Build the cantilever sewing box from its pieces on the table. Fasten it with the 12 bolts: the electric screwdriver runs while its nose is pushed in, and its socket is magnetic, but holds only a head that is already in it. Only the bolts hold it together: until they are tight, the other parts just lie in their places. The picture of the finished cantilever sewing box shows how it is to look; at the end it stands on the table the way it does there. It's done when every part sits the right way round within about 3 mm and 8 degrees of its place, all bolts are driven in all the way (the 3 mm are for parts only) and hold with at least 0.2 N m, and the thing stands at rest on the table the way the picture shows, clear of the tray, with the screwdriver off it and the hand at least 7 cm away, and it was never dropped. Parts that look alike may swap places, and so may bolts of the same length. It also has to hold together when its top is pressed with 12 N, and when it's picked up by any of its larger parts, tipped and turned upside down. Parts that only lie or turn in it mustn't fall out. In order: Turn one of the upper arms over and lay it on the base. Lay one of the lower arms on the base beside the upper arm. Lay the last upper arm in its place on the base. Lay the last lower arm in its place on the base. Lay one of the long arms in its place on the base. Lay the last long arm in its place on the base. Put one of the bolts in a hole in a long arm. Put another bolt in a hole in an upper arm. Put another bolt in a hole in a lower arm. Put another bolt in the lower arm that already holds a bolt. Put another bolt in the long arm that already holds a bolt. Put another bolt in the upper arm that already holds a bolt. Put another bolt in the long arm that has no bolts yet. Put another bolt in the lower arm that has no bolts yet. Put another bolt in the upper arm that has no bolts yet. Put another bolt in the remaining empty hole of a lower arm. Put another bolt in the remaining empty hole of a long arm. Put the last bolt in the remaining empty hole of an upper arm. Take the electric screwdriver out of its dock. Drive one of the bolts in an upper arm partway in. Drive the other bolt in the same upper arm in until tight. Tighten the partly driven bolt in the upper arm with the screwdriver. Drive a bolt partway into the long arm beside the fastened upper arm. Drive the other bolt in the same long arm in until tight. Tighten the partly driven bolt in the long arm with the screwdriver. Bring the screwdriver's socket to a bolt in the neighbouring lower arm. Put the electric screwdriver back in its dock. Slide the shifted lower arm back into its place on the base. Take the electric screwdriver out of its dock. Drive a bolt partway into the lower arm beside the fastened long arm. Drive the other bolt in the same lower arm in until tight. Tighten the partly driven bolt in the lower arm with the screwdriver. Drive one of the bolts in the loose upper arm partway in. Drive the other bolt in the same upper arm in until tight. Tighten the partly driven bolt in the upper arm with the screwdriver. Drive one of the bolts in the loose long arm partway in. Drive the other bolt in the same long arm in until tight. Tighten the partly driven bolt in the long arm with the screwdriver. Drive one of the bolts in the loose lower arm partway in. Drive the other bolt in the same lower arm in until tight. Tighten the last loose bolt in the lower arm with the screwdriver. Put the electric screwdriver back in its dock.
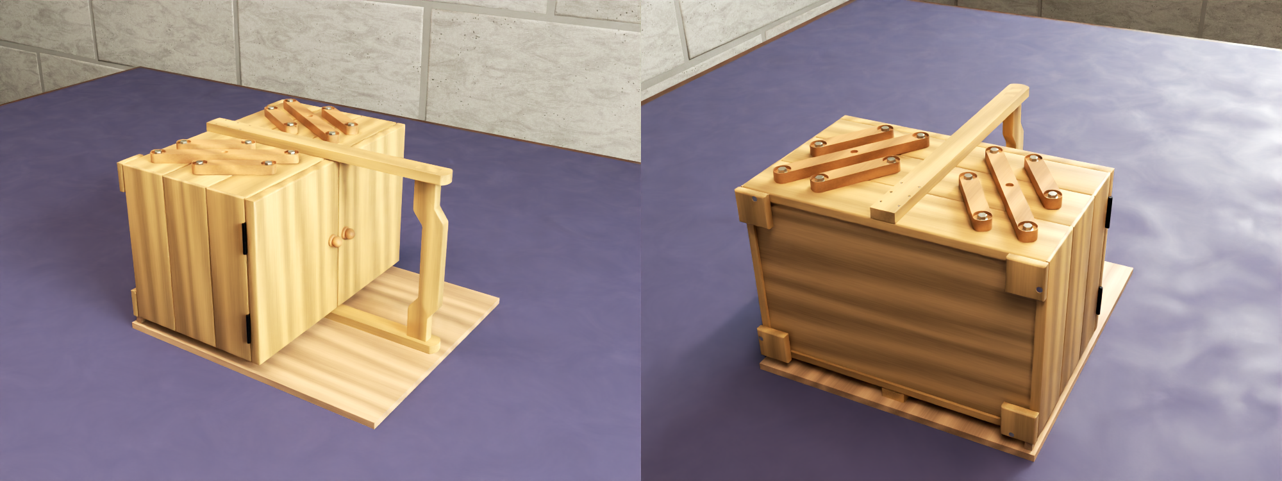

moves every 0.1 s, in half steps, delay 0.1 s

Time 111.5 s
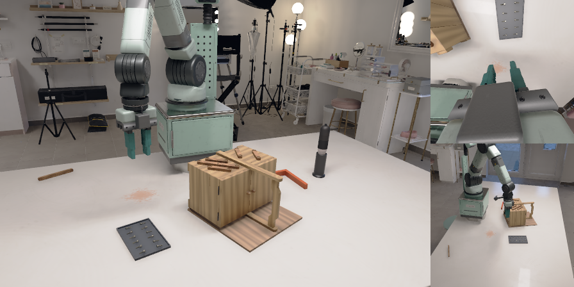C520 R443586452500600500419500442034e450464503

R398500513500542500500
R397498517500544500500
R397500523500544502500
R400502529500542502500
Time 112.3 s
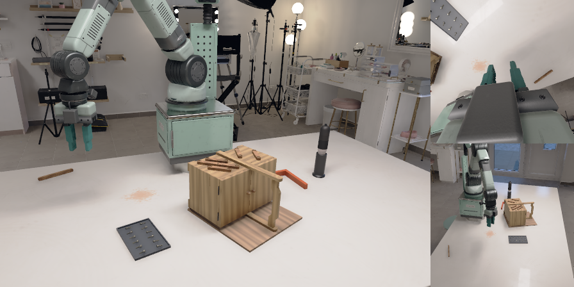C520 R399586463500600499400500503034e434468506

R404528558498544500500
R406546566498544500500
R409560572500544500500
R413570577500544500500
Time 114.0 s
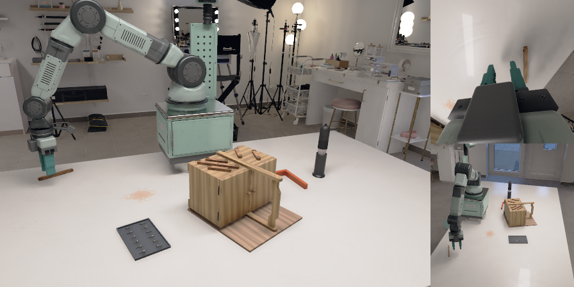C520 R355623500499600500431500572034e398497512

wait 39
R497500505
R495500513
R488500538
R482500566
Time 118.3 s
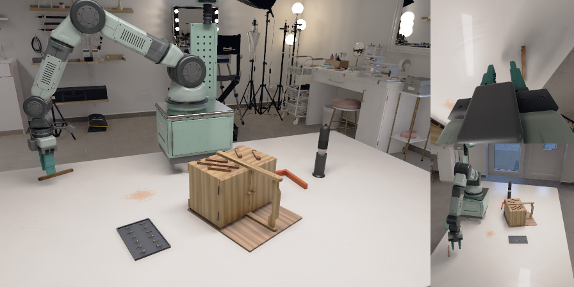C520 R354623502499600500431500572034e398497513

R481510578500500498500
R484522573
R488538554
R494548528
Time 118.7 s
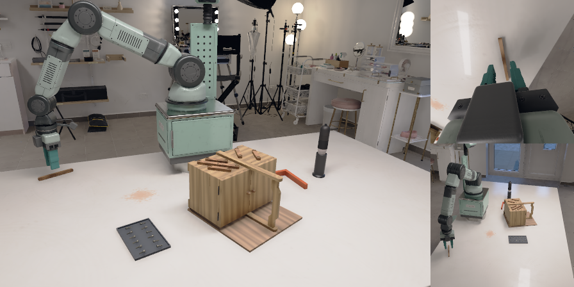C520 R350628519500600499431500572034e391499525

R500542508
R500526502
R500512500
R500504500
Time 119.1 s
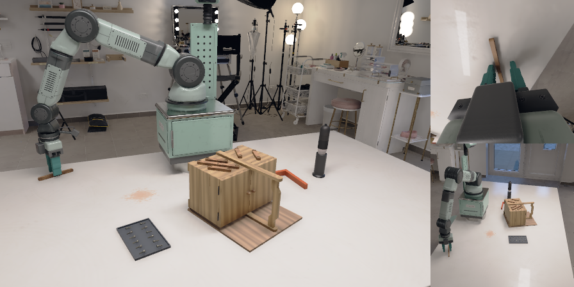C520 R350634520500600499431500572034e389504525

hold
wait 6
R498500500
R496498501
R495496503
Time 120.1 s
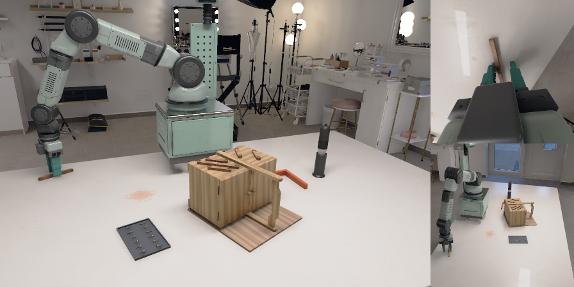C520 R350634520500600499431500572034e389504525

R492494508
R490492510
R490492510
R490492508
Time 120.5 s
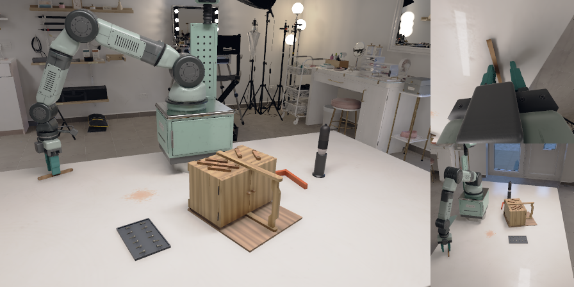C520 R348633521500600499431500572034e389504526

R493494506
R498498502
R505500495
R511502493
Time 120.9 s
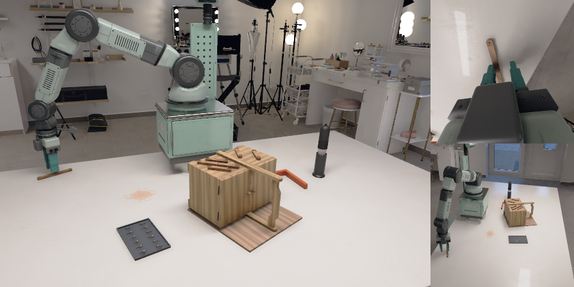C520 R346632522500600499431500572034e389504527

R515504501
R521506512
R530508522
R539510528
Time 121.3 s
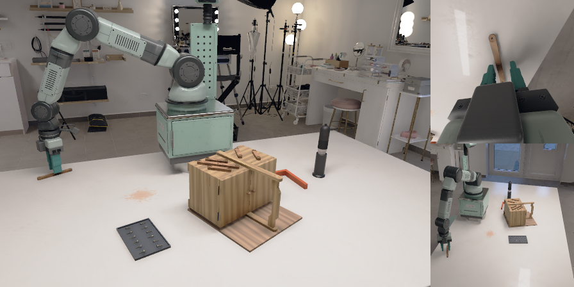C520 R350633523500600499431500572034e389503527

R542512532500502500500
R539510528
R527506521
R515504511
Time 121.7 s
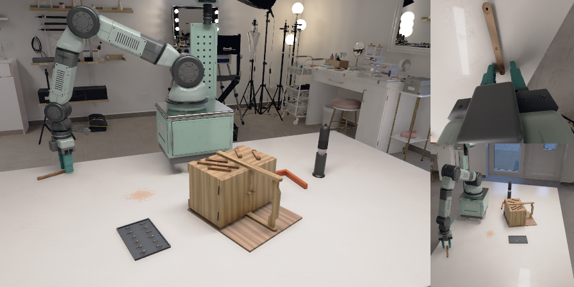C520 R358635529500600499431500573034e389501532

hold
hold
hold
hold
hold
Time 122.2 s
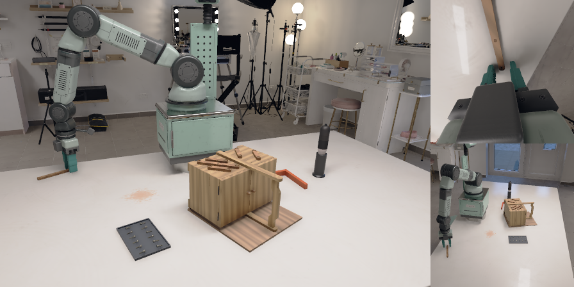C520 R360635530500600499431500573034e389501533

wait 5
R502498500
R502498500500500500472
R502500500
hold
hold
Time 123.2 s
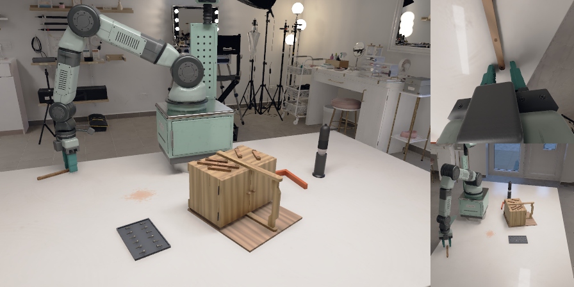C520 R360635530500600499431500573033e389500533

hold
hold
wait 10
R500498500
R500492500
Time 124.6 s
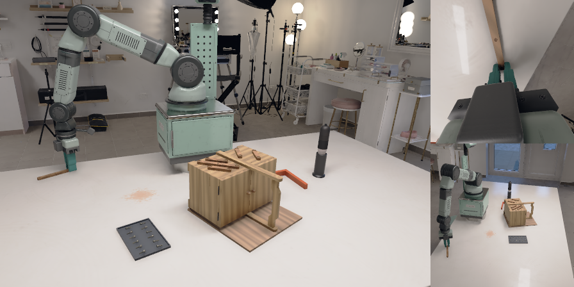C520 R360635530500600499431500573012e389500533

R500482500
R501460496500498500500
R505440485
R515426458500494500500
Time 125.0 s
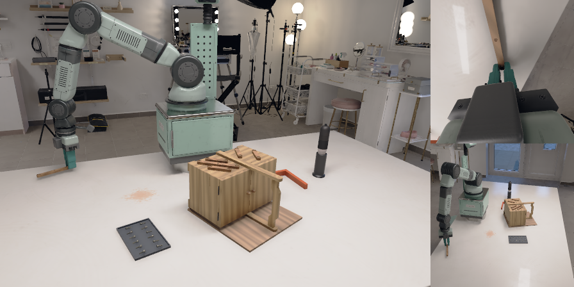C520 R360631530500600499431500572012e391497532

R527420430500490500500
R541416409502488500500
R553414396502488498500
R562414394500486498500
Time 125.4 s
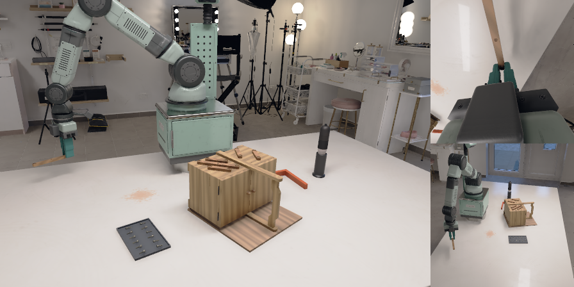C520 R366614516499600500427500568012e403483524

R568418401500486500500
R574420408500486500500
R578426411500486498500
R582442416500486498500
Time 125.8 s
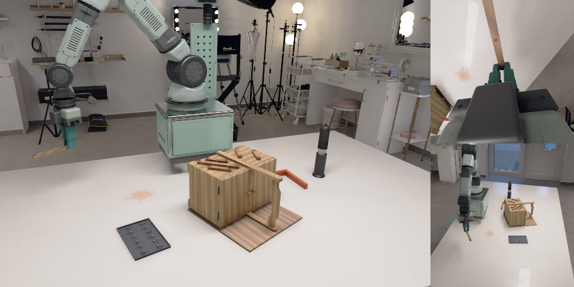C520 R380596495499600500420500560012e422470514

R587460421500486498500
R590478427500486500500
R592492434500486500500
R596500442500486498500
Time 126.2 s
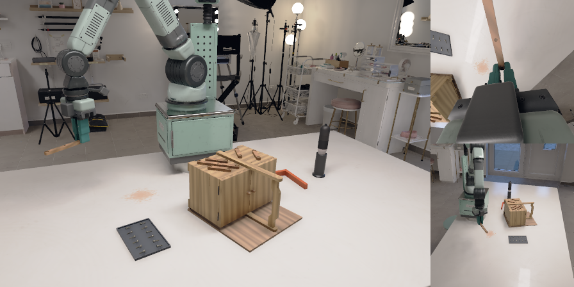C520 R399586478500600500414500552012e437464510

R599502447500484498500
R601502455500486500500
R604502460500486500500
R607500466500486498500
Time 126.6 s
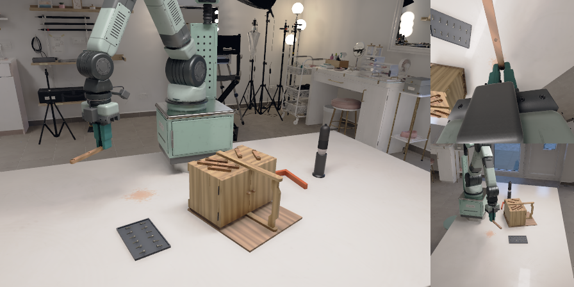C520 R419587466500600500409500542012e447463506

R607500474500484498500
R604500481500486500500
R606500487500486500500
R603500495500486498500
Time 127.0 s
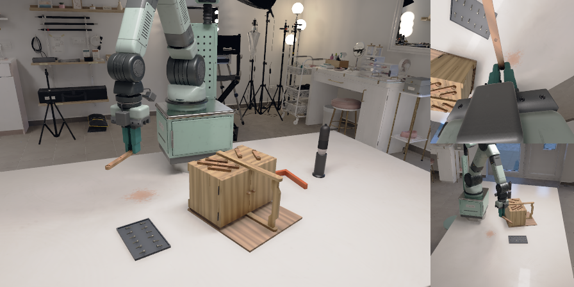C520 R442587460500600500405500532012e458461504

R605500501500486498500
R604500507500486500500
R597500513500486500500
R597500519500486498500
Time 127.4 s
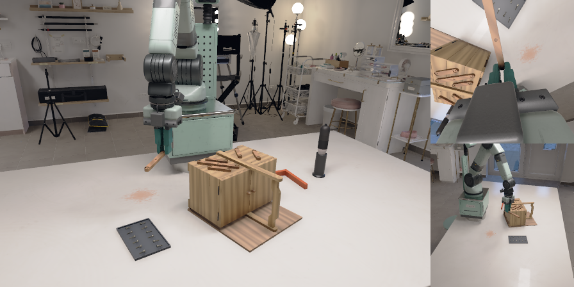C520 R464587460500600500402500522012e468460505

R598500525500484498500
R595500532500484500500
R590500537500486500500
R585500542500486500500
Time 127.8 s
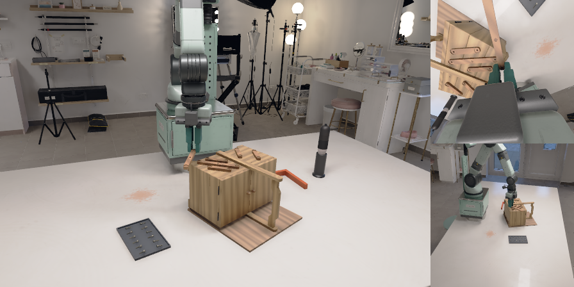C520 R485587465500600499401501511012e477459508

R580500546500486498500
R577500550502486498500
R574500555502486500500
R568500558500486500500
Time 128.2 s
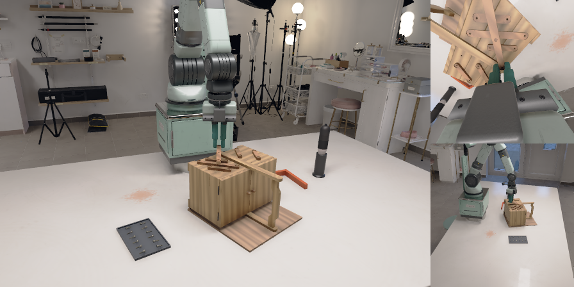C520 R502587475501600499400501501012e485458512

R565500561500486500500
R557500561500486500500
R548504557500488500500
R532514540502492498500
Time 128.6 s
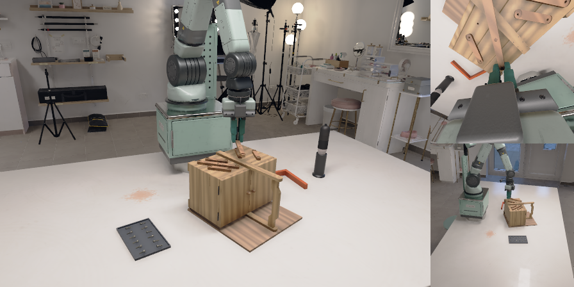C520 R516587488500600499400500490012e491457518

R515524523502496498500
R506524509500498500500
R502518502
hold
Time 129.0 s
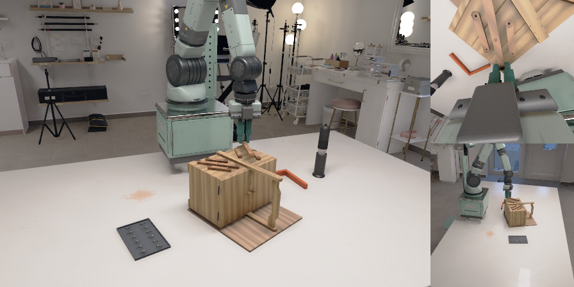C520 R521591494501600500401501486012e495458518

hold
R500500500
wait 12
R500502500
R498504500
